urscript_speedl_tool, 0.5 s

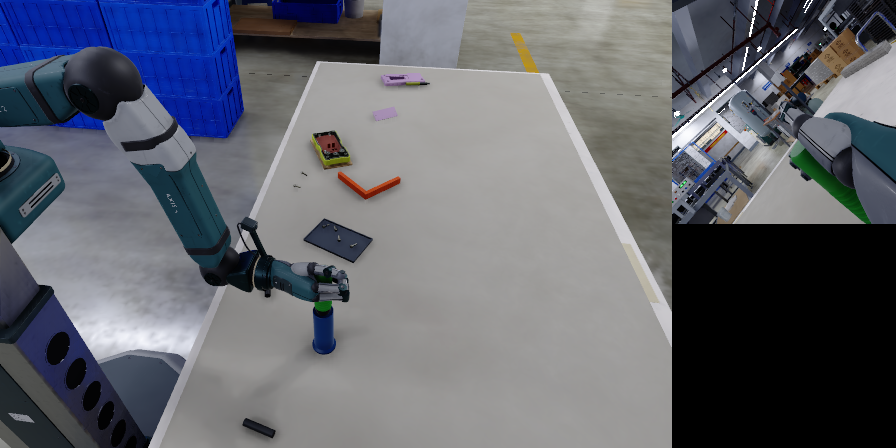R 22 593 560, 91 0 42, 42 0 -91, 0, tips 61 98 79, 21 57 87, 5 56 89. Base. Camera 1551, 0 66 75, 100 0 0

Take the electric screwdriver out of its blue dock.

speedl(in_tool([0.000, 0.008, 0.009, 0.00, 0.00, 0.00]), a=5)
rq_move(255)
set_thumb([0.006, -0.002, 0.000])
set_index([0.000, -0.008, -0.009])
set_middle([0.001, -0.006, -0.013])
set_base([0.000, 0.000, 0.000])
